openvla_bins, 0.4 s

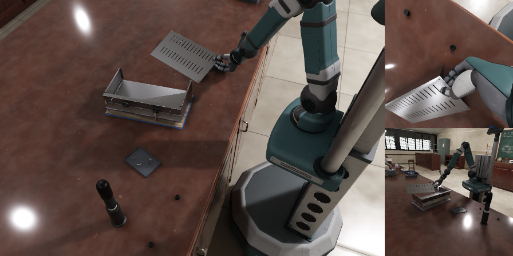R 107 -296 1400, -78 -21 59, 41 54 74, 14, tips 15 33 124, 21 61 125, 4 61 125. Base. Camera 944, -1 -63 -78

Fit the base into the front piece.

115 123 134 124 129 123 35 128 128 128 128 128 128 128 128 128 128 128 128
